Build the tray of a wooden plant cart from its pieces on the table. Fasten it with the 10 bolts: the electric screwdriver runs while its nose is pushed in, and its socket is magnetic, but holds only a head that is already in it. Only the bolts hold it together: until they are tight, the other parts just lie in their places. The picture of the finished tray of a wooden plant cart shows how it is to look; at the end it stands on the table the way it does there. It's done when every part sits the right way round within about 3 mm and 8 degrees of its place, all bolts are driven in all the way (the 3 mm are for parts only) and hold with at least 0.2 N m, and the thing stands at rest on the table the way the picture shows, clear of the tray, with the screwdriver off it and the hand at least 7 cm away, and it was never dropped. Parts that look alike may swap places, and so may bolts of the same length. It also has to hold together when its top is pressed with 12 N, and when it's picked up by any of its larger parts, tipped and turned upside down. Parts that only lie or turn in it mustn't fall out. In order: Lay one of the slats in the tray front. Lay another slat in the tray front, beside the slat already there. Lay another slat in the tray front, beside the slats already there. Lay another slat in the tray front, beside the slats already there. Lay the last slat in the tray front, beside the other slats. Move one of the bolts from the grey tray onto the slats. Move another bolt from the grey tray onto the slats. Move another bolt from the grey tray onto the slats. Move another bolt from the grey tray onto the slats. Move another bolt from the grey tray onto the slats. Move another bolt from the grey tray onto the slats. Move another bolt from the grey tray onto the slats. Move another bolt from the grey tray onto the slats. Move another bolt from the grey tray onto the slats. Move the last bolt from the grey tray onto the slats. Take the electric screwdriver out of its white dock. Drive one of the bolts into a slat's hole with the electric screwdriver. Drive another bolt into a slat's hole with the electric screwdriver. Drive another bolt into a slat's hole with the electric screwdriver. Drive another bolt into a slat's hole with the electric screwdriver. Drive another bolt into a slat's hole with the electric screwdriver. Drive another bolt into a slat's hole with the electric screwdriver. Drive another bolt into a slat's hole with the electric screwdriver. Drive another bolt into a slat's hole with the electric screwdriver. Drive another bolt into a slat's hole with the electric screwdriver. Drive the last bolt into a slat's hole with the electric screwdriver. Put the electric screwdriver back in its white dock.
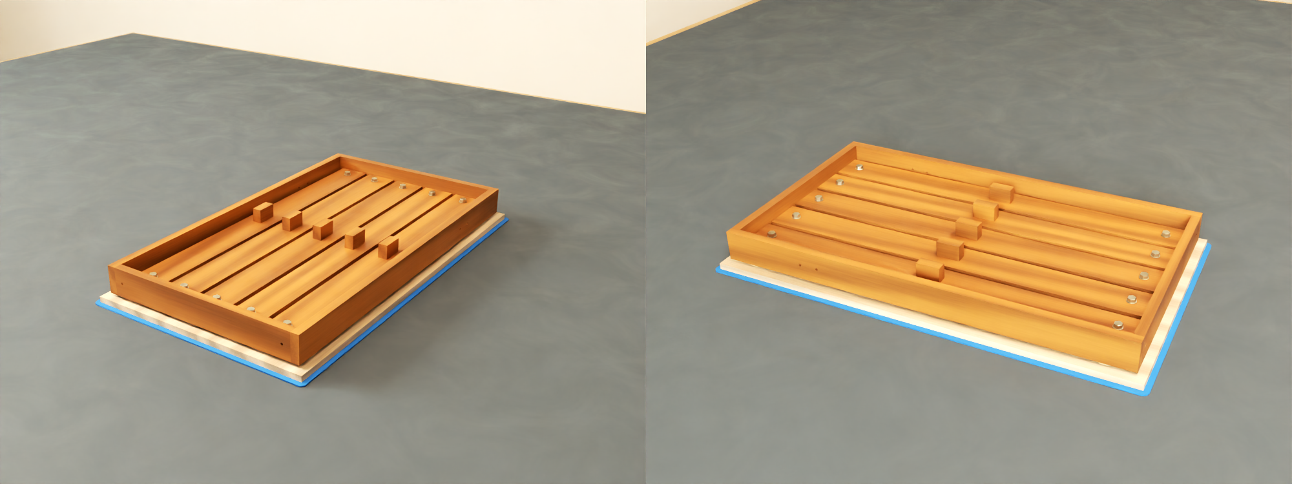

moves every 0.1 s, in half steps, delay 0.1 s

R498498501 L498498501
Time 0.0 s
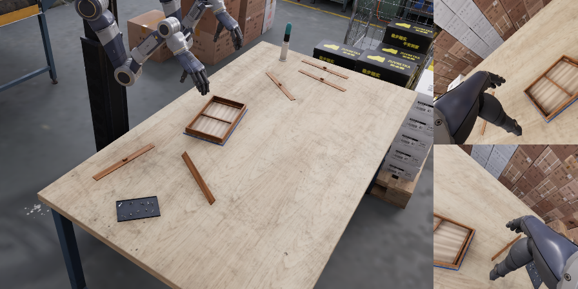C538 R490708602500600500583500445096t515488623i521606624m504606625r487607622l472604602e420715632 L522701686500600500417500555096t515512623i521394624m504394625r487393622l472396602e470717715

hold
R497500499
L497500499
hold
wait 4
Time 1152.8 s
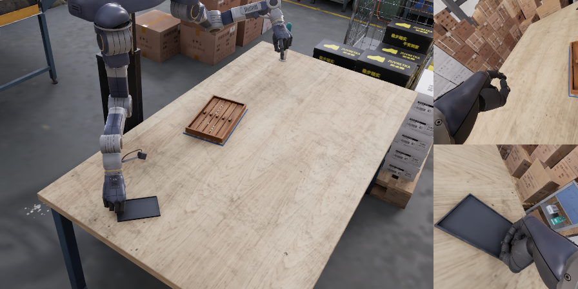C538 R432779502499600505521505402000t518539607i519553608m507543574r490540566l479539560e416736601 L586716698507597477471524593000t533422594i529390621m506459564r490462558l478462555e507698739

Rl501500497
Rt501505497i501496498m500500497r500500497
Rm500500497r500500497l501501497
Rm500500497
Rm500500497r500500497
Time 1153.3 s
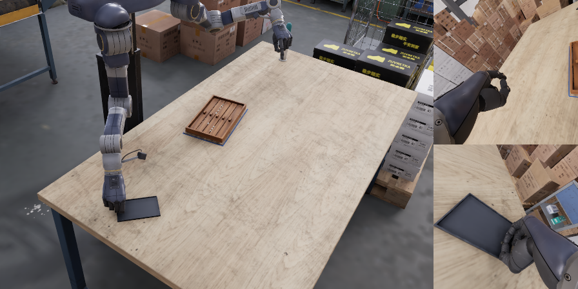C538 R432779502498600505521505402000t518539606i520552607m507544570r490540562l479540555e416736601 L586716698507597477471524593000t533422594i529390621m506459564r490462558l478462555e507698739

Rm500500497r500500497l500500498
R497498499m500500497l500500498
R497494499m500500497r500501497l500500498
R497490499t500505498m500500497l500501498
R497490499i500497499
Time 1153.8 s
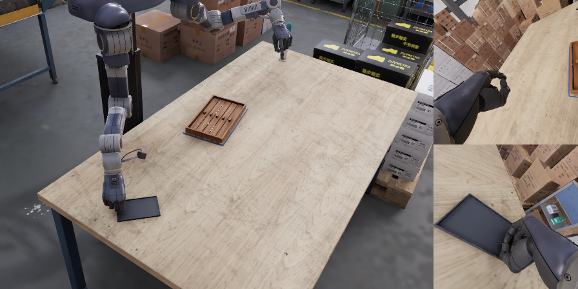C538 R432778502498600505521505402000t518540605i520551606m507544565r490541558l479540552e416736601 L586716698507597477471524593000t533422594i529390621m506459564r490462558l478462555e507698739

R499488498m500501498r500501499l500501499
R499488498i500496498l500501499
R497488499t501504498i501496498m500501499r499501499
R497490499r499501499
Rr499501499
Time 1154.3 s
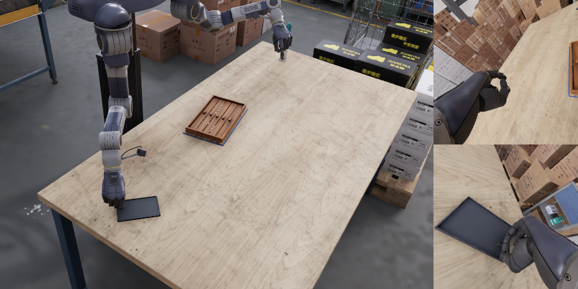C538 R431775502498600505521505402000t518540605i519551607m507545563r490542556l478542551e417736600 L586716698507597477471524593000t533422594i529390621m506459564r490462558l478462555e507698739

R498498501t500505498
Rr500501500
hold
R499500498
hold
R497500499
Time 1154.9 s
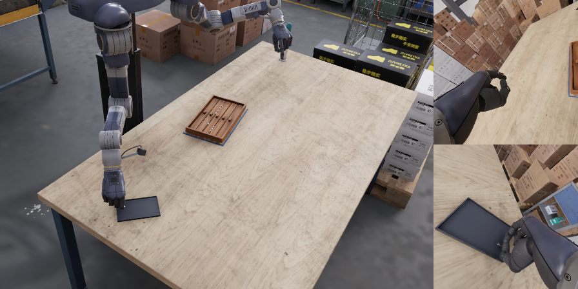C538 R432775502498600505521505402000t517541606i520551607m507545563r490543556l478542550e417736600 L586716698507597477471524593000t533422594i529390621m506459564r490462558l478462555e507698739

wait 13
Rt501504498l500500501
Rt501500499i500501499m500499504r500498502
Rt500495500i499507500m500499509r500499505l501498505
Rt500493501i499509501m499500508r500498509l501498508
Ri499507501m499500506l501498507
Ri499504501m500500504r500499505
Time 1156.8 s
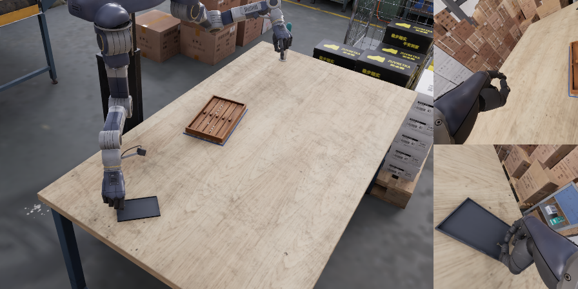C538 R432775502498600505521505402001t518536606i519558607m506544571r490541563l479540557e417736600 L586716698507597477471524593000t533422594i529390621m506459564r490462558l478462555e507698739

hold
Rl500500501
hold
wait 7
R497490499
R497476499
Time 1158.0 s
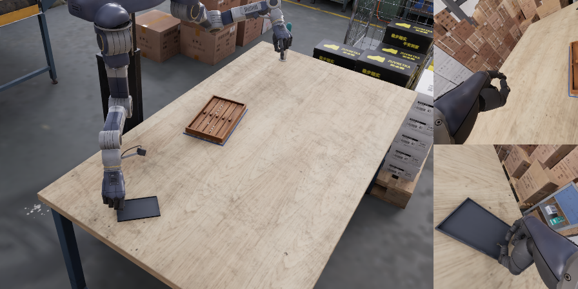C538 R432775502498600505521505402004t518533607i518561608m507544574r490540566l479539560e417736600 L586716698507597477471524593000t533422594i529390621m506459564r490462558l478462555e507698739

R499468498
R500468500
R498478501
hold
hold
